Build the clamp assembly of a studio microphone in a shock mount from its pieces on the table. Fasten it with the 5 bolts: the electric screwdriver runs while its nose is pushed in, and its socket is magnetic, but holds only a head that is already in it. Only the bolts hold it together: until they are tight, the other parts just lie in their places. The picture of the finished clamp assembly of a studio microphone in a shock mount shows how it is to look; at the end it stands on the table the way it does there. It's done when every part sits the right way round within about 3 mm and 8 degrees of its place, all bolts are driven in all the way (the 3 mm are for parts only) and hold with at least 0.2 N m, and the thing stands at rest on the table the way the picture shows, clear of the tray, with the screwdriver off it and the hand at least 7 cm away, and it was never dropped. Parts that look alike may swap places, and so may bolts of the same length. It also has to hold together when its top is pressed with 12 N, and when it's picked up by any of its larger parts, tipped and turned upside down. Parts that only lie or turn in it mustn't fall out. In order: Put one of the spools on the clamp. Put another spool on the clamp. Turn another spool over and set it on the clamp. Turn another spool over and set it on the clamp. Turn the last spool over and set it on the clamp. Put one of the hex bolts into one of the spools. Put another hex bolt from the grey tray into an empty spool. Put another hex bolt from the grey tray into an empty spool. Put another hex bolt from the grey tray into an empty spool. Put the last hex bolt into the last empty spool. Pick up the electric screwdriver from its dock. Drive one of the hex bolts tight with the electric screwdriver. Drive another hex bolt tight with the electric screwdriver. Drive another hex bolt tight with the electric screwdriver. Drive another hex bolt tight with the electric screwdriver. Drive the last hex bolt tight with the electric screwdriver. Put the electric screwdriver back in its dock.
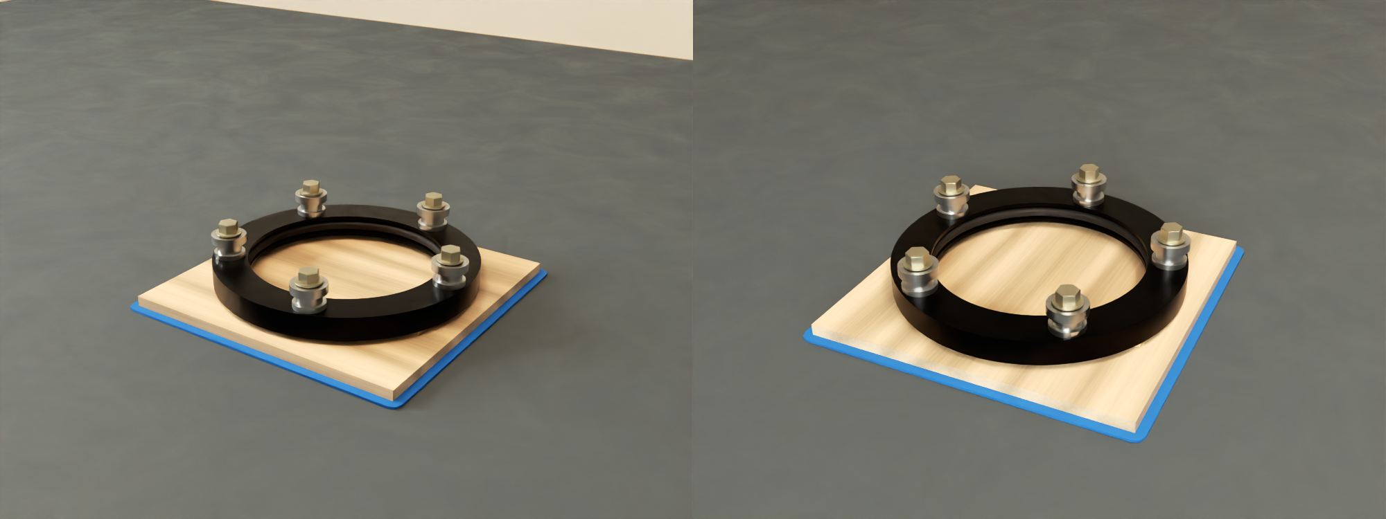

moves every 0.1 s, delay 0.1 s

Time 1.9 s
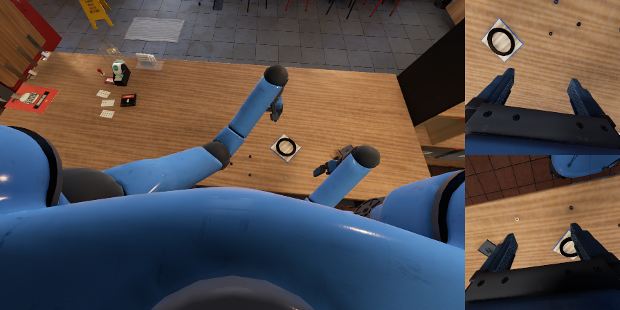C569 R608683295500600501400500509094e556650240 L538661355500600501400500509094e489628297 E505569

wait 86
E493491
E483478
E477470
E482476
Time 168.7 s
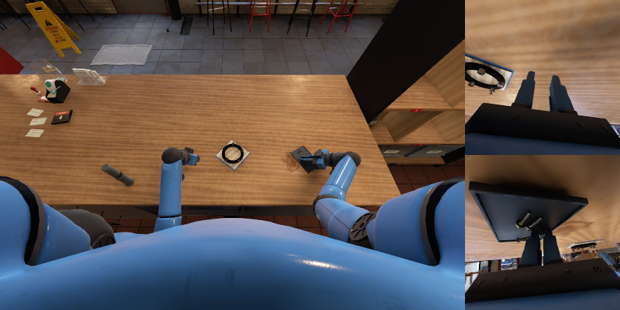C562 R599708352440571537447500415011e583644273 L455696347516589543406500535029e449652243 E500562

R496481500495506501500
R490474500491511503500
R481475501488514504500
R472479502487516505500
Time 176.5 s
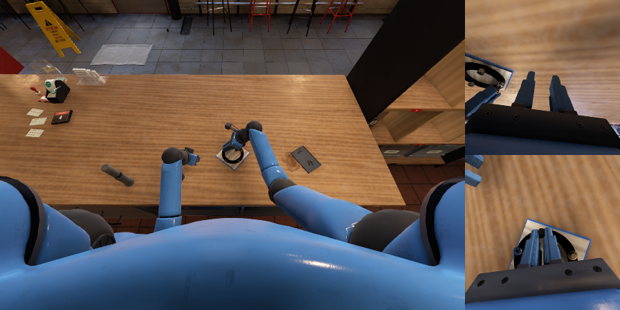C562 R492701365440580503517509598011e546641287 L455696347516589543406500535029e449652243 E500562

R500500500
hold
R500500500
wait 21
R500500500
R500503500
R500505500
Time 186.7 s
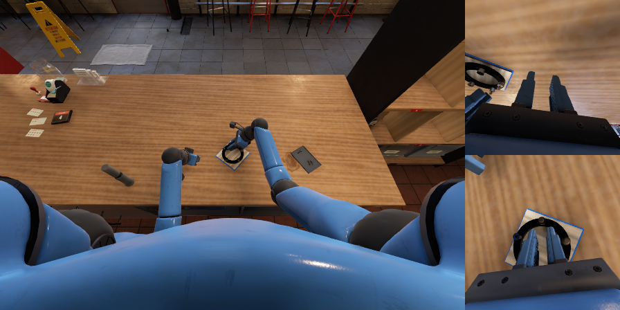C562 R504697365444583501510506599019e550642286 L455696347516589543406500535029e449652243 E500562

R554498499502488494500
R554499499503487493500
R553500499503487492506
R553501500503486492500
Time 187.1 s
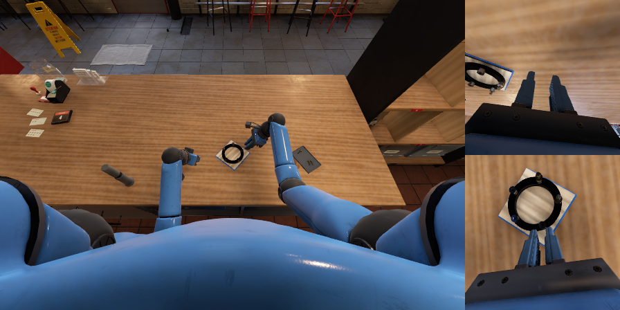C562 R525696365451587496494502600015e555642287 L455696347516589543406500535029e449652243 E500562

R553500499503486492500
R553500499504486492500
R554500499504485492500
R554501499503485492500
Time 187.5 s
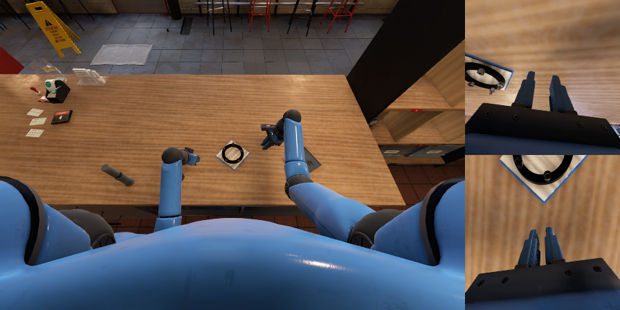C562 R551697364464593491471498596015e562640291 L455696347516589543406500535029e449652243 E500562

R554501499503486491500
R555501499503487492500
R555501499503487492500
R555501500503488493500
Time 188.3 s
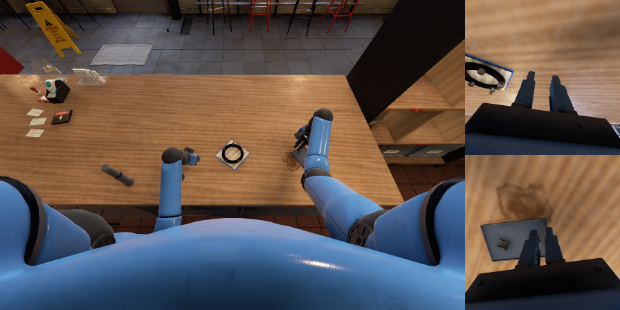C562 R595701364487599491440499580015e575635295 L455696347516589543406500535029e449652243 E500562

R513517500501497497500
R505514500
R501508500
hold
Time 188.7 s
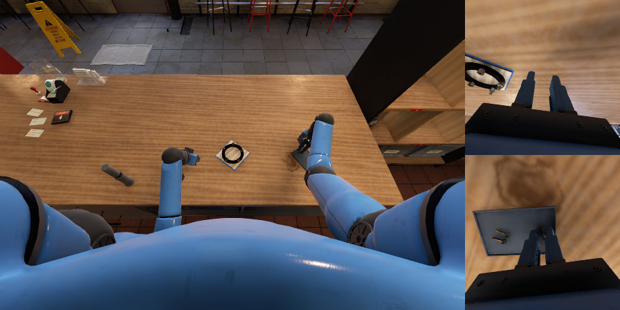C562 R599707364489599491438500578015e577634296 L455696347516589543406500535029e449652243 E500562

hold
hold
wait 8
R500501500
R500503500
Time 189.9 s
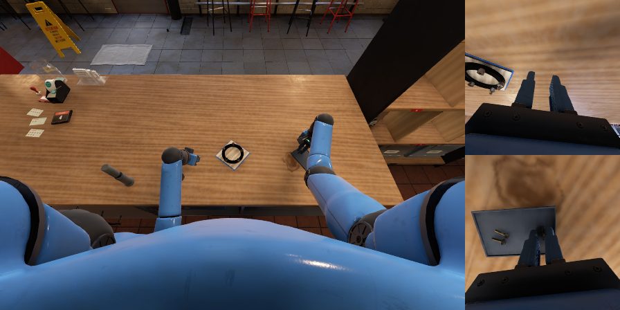C562 R599707364489599491438500578015e577634296 L455696347516589543406500535029e449652243 E500562

R500504500
R500505500
R500505500
R500504501
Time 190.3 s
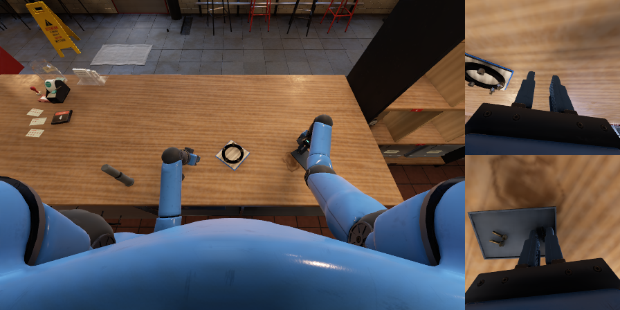C562 R599709364489599491438500578015e577633297 L455696347516589543406500535029e449652243 E500562

R500503500
R500503500
hold
R500501500
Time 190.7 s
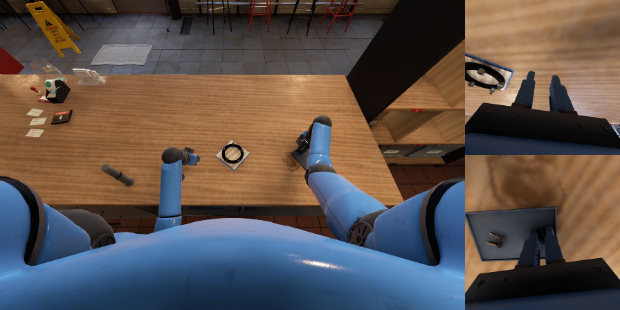C562 R599711364489599492438500578015e577633297 L455696347516589543406500535029e449652243 E500562

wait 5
R500500499500500500485
hold
hold
hold
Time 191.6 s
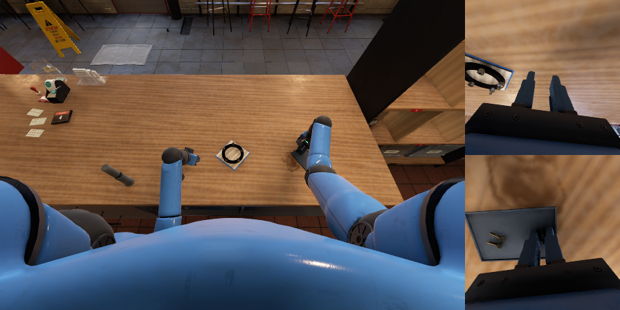C562 R599711364490599492438500578011e577633297 L455696347516589543406500535029e449652243 E500562

hold
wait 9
R499497500
R497491500500501500500
R488487500500505500500
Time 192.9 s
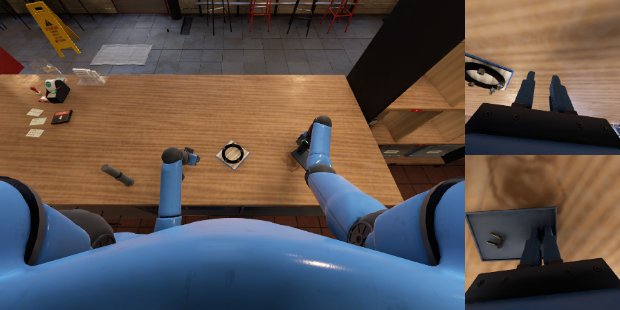C562 R599710364490599492438500578011e577634296 L455696347516589543406500535029e449652243 E500562

R475486499500510500500
R463490497499515500500
R455494498499519500500
R453497499500521501500
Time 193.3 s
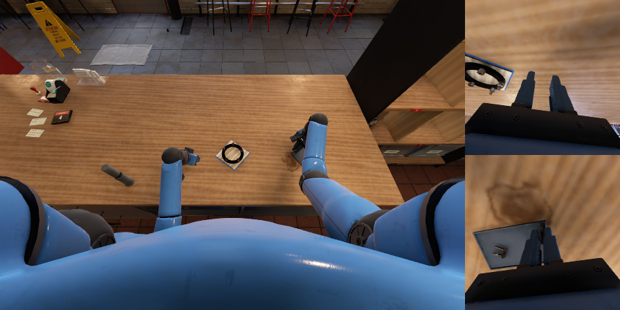C562 R586705363489599493453500588011e569639291 L455696347516589543406500535029e449652243 E500562

R453499499500522501500
R454501498500522500500
R454501498500522500500
R456501498501521500500
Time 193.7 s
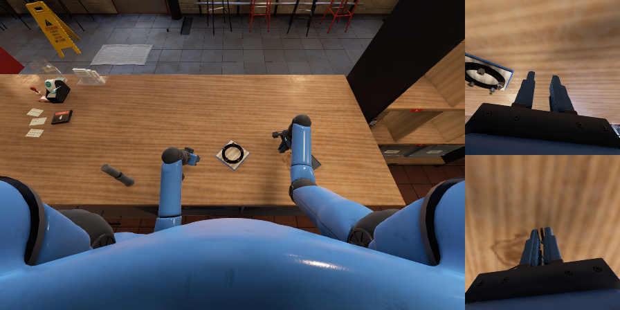C562 R566704363487599498485500599011e562643285 L455696347516589543406500535029e449652243 E500562

R458501497500518500500
R464505497500514501500
R472509498500510501500
R482511498500506500500
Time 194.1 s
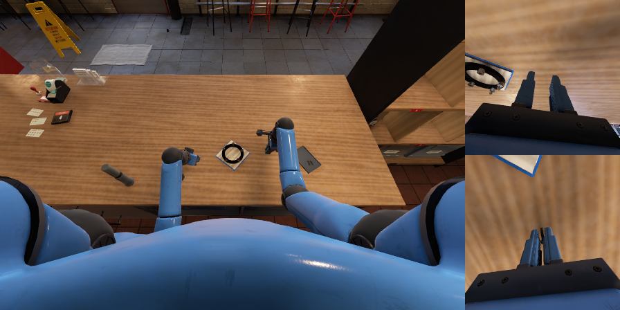C562 R549706362486599501509500600011e557645282 L455696347516589543406500535029e449652243 E500562

R492511499
R498508499
hold
hold
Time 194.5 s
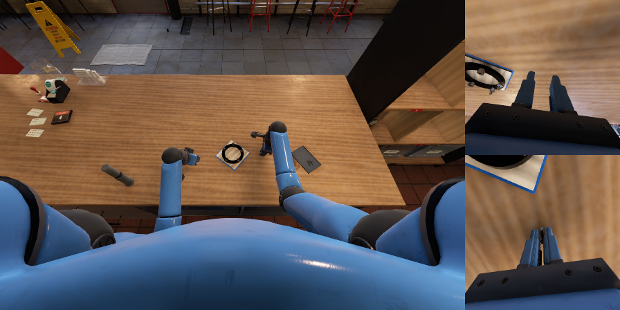C562 R545710361487599502513500599011e556645281 L455696347516589543406500535029e449652243 E500562

hold
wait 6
R500501500
R499503500
R499503500
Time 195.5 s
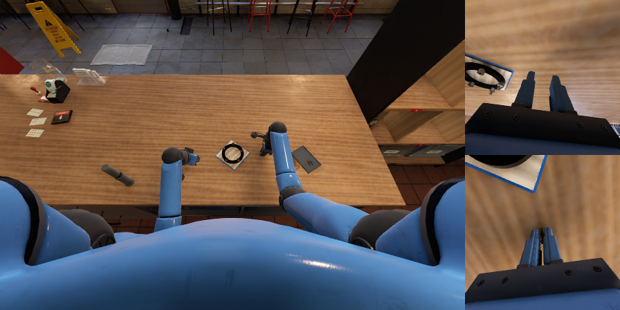C562 R545711361487599502513500599011e556645281 L455696347516589543406500535029e449652243 E500562

R500502500
R500502500
R500502500500501500514
R500501499500501500505
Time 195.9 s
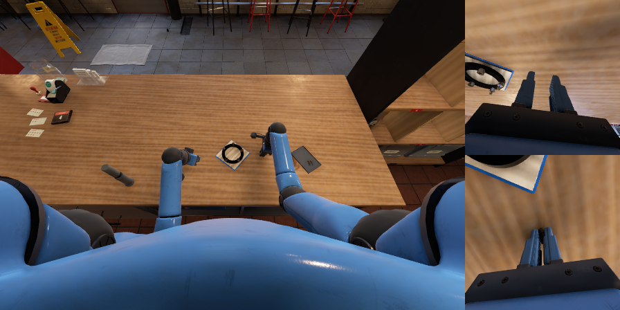C562 R545711362487599502513500599011e556645281 L455696347516589543406500535029e449652243 E500562

hold
hold
hold
hold
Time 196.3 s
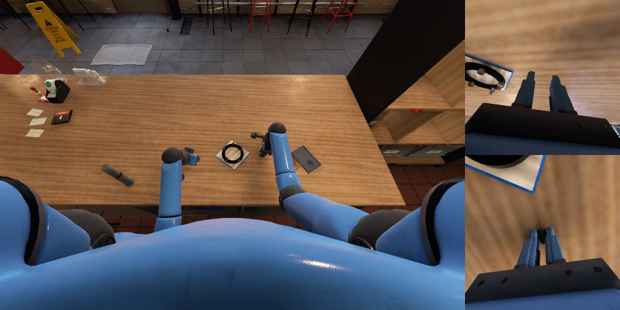C562 R545711362487599502514500599015e556645281 L455696347516589543406500535029e449652243 E500562

R500501499500500501500
R500500499501500506500
R499499499501500513500
R499498499502500516500
R499498500502500517500
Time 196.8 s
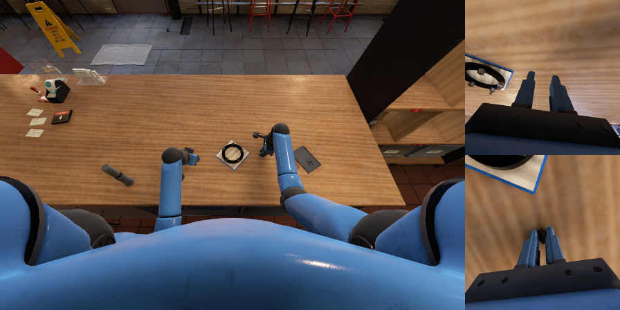C562 R545711361474596504514500599016e558645280 L455696347516589543406500535029e449652243 E500562

R499498500502500517500
R499498500503501517500
R500498500503501516500
R501499501502501516500
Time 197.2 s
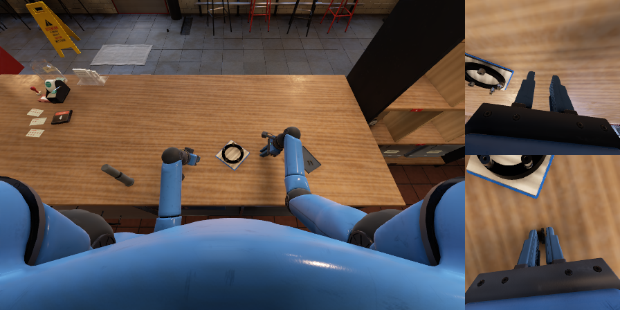C562 R544710361450587508514500599016e563645279 L455696347516589543406500535029e449652243 E500562

R500499501502500517500
R500500500503500516500
R500500500502501511500
R500501500
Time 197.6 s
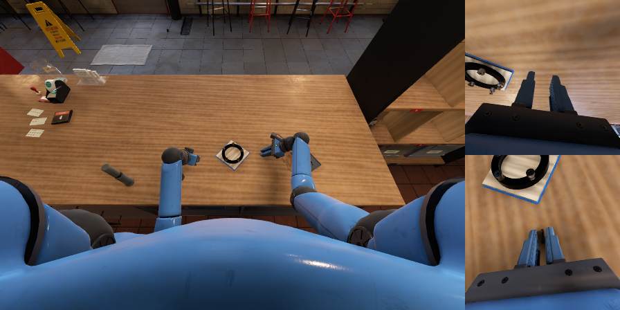C562 R545709362431572511515499599016e566644282 L455696347516589543406500535029e449652243 E500562

hold
R500502500500500499484
hold
hold
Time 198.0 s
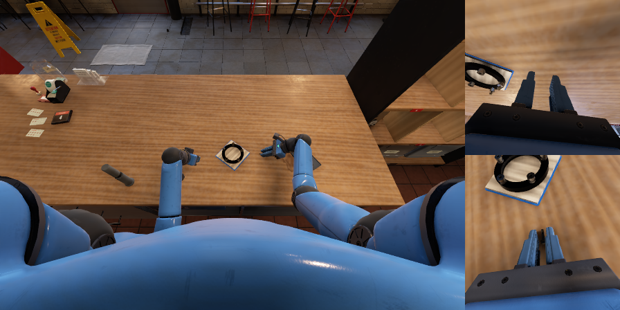C562 R545709362430570511515500599016e567644282 L455696347516589543406500535029e449652244 E500562

hold
hold
hold
hold
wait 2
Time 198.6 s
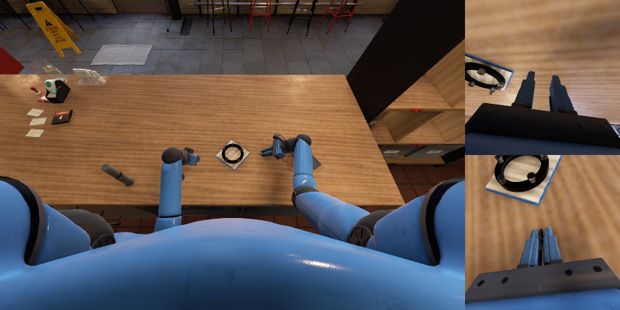C562 R545709362430570511515500599011e567644282 L455696347516589543406500535029e449652244 E500562

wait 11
R500501501
R499497501500499497500
R499491501500498495500
R498483500501496489500
R497477499502494482500
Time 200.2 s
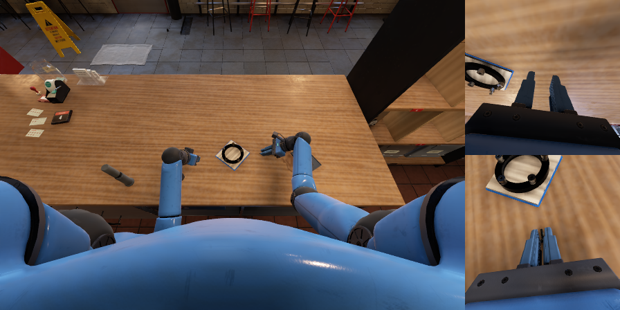C562 R544705361436576510512498599011e565645279 L455696347516589543406500535029e449652243 E500562

R492476500503492477500
R488478502503490475500
R484483502503490474500
R482486503503491474500
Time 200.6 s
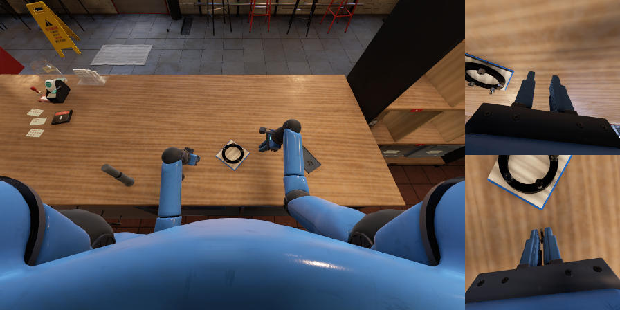C562 R540696362467594507496491600011e558646279 L455696347516589543406500535029e449652243 E500562

R480490502503491474500
R479493502504490473500
R478496502504490473500
R477498502503491474500
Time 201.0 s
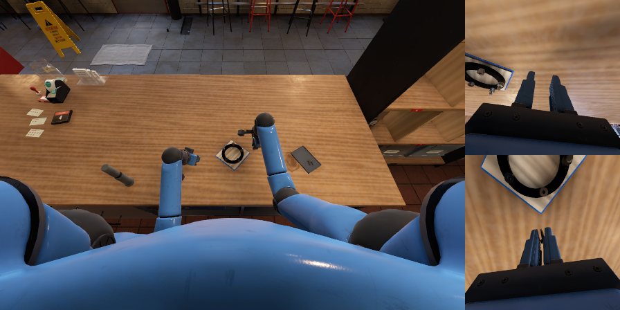C562 R530693363506599511478491597011e547644281 L455696347516589543406500535029e449652243 E500562

R477501502503491474500
R476501503503491475500
R477503502503492478500
R480506501503493481500
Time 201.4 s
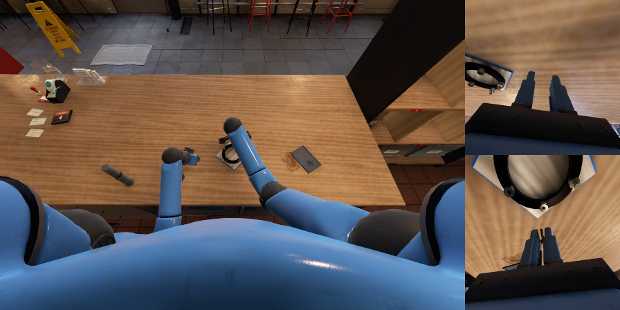C562 R520694364540590517464498593011e535640284 L455696347516589543406500535029e449652243 E500562

R485509500503494485500
R490510500502496489500
R495510500501498494500
R498509500
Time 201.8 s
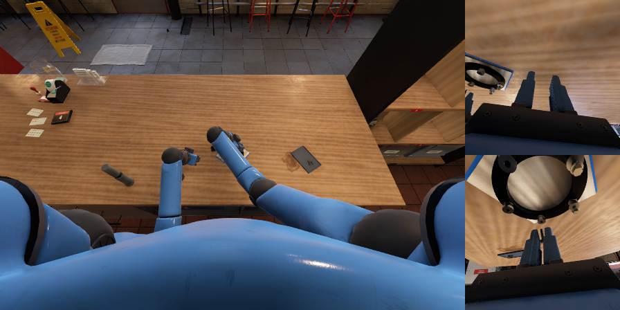C562 R515698364554581523458502591011e528637286 L455696347516589543406500535029e449652243 E500562

R500506499
hold
hold
hold
hold
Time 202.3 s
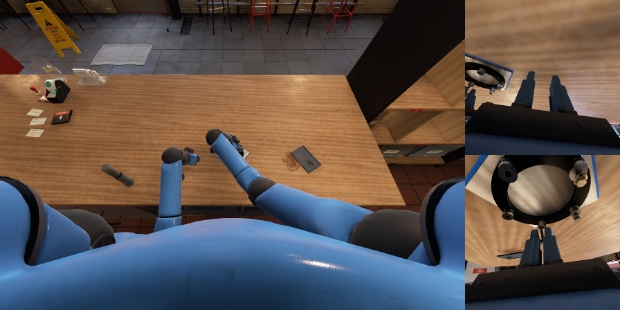C562 R515700364554581523458502591011e528637286 L455696347516589543406500535029e449652243 E500562

hold
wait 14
R500500500503500502500
R500500501506500504500
R500500500505500503500
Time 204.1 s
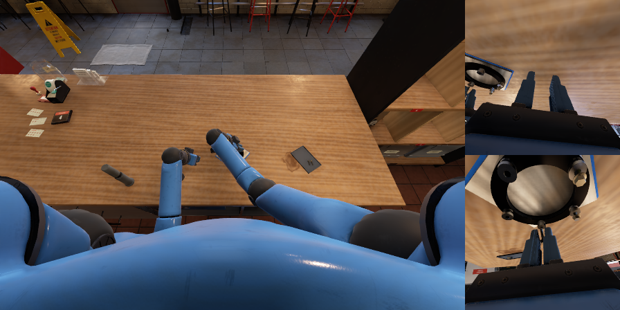C562 R515700364552581526458499591011e530639284 L455696347516589543406500535029e449652243 E500562

R500501500
R500502500
R500502500
hold
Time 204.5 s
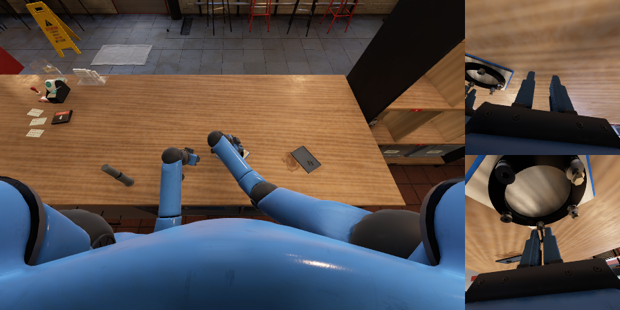C562 R515700364551582528458495591011e530639283 L455696347516589543406500535029e449652243 E500562

R500501499
R501501499
hold
R500501500
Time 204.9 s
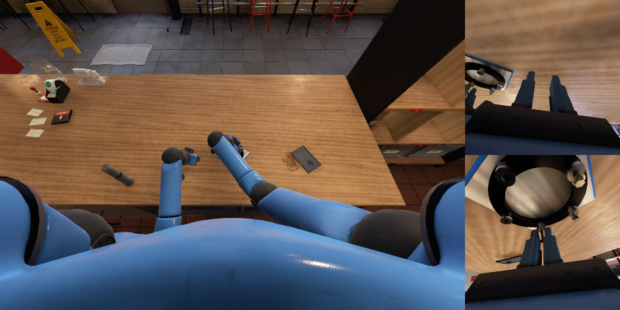C562 R515701364551582528458495591011e530639283 L455696347516589543406500535029e449652243 E500562

hold
hold
R500500500
hold
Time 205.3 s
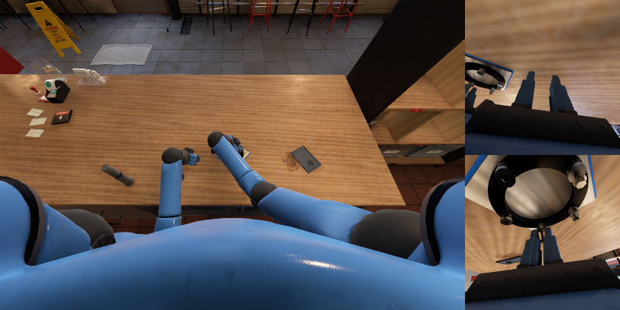C562 R515701364551582528458495591011e530639283 L455696347516589543406500535029e449652243 E500562

hold
R500500500
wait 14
R500501500
R500502500
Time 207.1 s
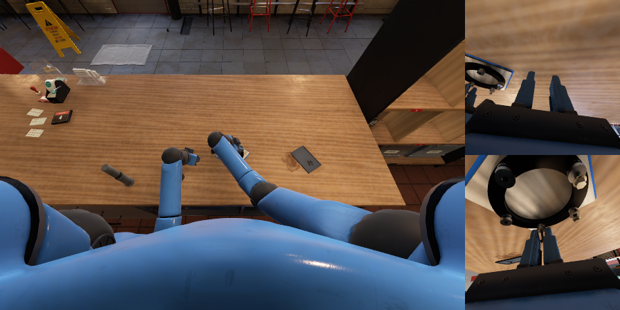C562 R515702364551582528458495591011e530639283 L455696347516589543406500535029e449652243 E500562

R500503500
R500504499
R500504499
R500503499
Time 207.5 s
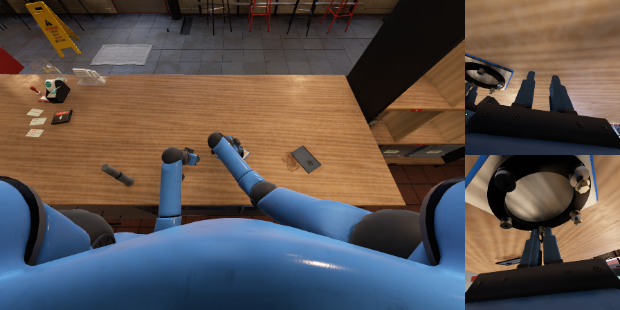C562 R515703364551582528458495591011e530639284 L455696347516589543406500535029e449652243 E500562

R500502500
R500502500
hold
hold
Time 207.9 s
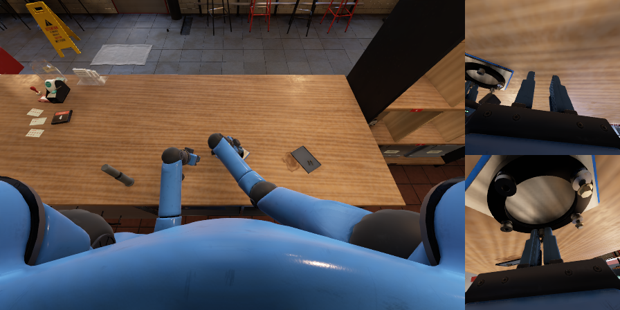C562 R515704364551582528458495591011e530639284 L455696347516589543406500535029e449652243 E500562

R500500500
hold
hold
hold
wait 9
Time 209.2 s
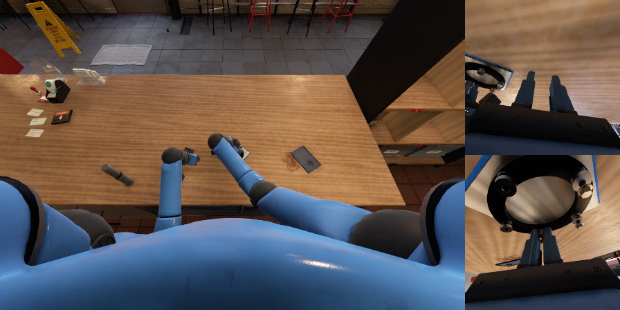C562 R515704364551582528458495591011e530639284 L455696347516589543406500535029e449652243 E500562

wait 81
R500500500500500500515
R500500500500500500508
hold
hold
hold
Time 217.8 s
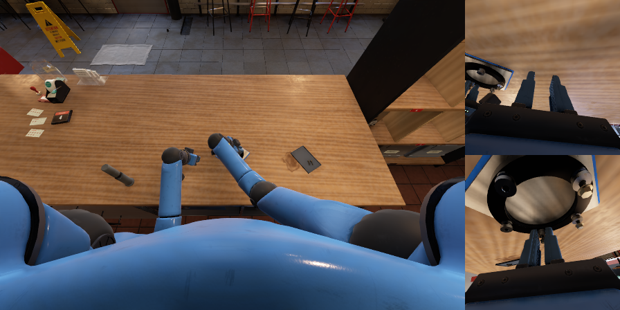C562 R515704364551582528458495591025e530639284 L455696347516589543406500535029e449652243 E500562

hold
R500497499500500500519
R500491498
R506487496499501502500
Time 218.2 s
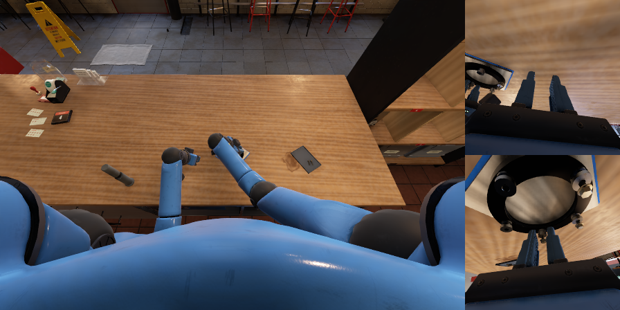C562 R515704364551582528458495591019e530639284 L455696347516589543406500535029e449652243 E500562

R519485494499502504500
R532488493498503505500
R541493492498503506500
R546497491497504507500
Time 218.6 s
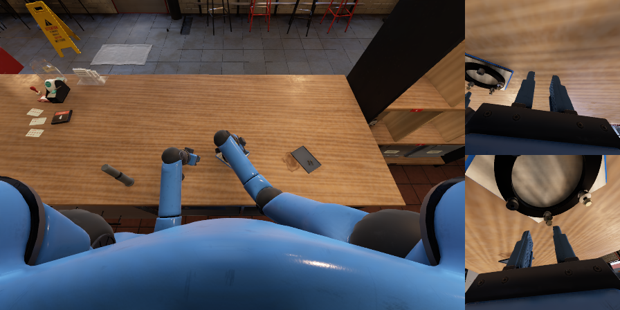C562 R525698361546585525461494592038e539645277 L455696347516589543406500535029e449652243 E500562

R548499491497505508500
R547500492497505508500
R547500492497505508500
R547499492497505509500
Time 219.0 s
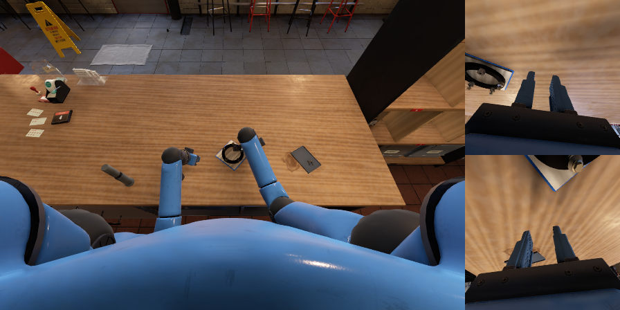C562 R546697357536591518468494595038e549648271 L455696347516589543406500535029e449652243 E500562

R547499492496505510500
R547499491496505509500
R547499491497505509500
R547499491497505509500
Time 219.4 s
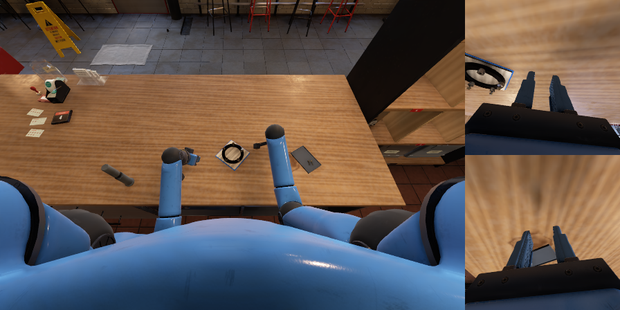C562 R566697354524597511476495597038e557649268 L455696347516589543406500535029e449652243 E500562

R547499492496505509500
R547499492496505508500
R548500492497505508500
R546503491497504507500
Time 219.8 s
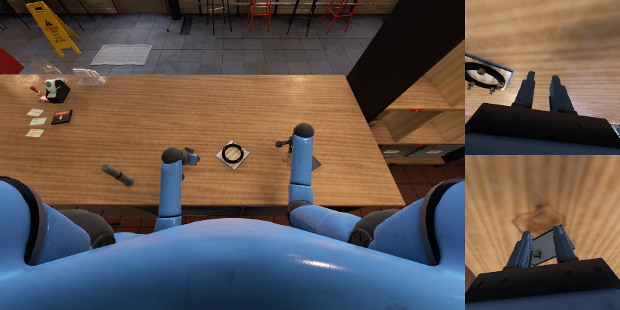C562 R587697350510599504484497599038e564648271 L455696347516589543406500535029e449652243 E500562

R542506492498504506500
R534511494498503505500
R523516496499502503500
R513518498499501502500
